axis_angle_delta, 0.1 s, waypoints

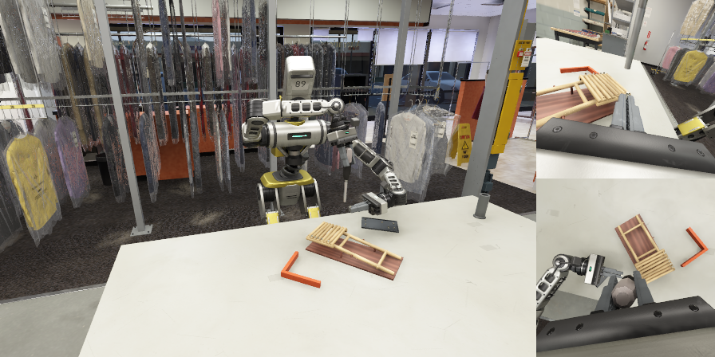R 490 62 314, 34 17 -92, 42 -91 -1, 27. L 473 101 110, 0 -99 -14, -100 0 0, 2. Base. Camera 1436 -471 630, -92 22 -34, 24 97 -2

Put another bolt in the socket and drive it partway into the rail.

right position: -1.5 3.4 -0.4; rotation: -0.67 -0.52 -0.54 0.2; gripper: 0.0
left position: -0.2 0.2 0.1; rotation: -0.89 -0.42 0.18 0.5; gripper: 0.3
base: 0.0 0.0 0.0
